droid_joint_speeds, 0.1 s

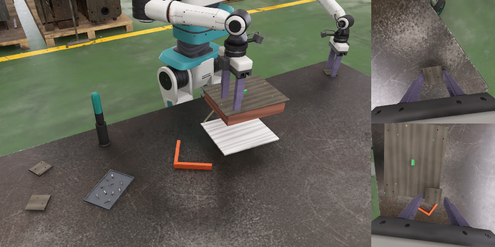R joints 98 52 -99 78 -85 88 -44, 535 -360 229, 0 0 -100, 94 -34 0, 70. L joints 80 57 -116 60 -76 57 -133, 482 511 12, 0 0 -100, -73 69 0, 61. Torso joints 405. Base. Camera 1108 -1078 802, -60 54 -59, 67 74 0

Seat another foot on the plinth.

[0.00, 0.00, 0.00, 0.00, 0.00, 0.00, 0.00, 0.45, -0.01, 0.00, 0.02, -0.01, 0.00, -0.02, -0.05, 0.62, 0.000, 0.000, 0.000, 0.00]
